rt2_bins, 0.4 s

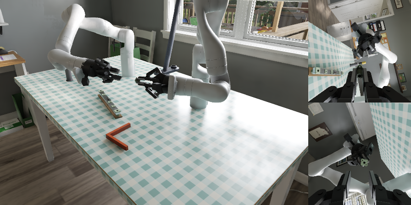R 493 214 1013, -42 90 -9, -33 -25 -91, 32. L 430 322 996, 41 -91 -3, -19 -12 97, 10. Camera 981 1032 1339, -59 -68 -44, -76 65 -1

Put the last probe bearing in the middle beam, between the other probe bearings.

0 128 128 128 128 128 128 158 144 105 136 111 119 128 255
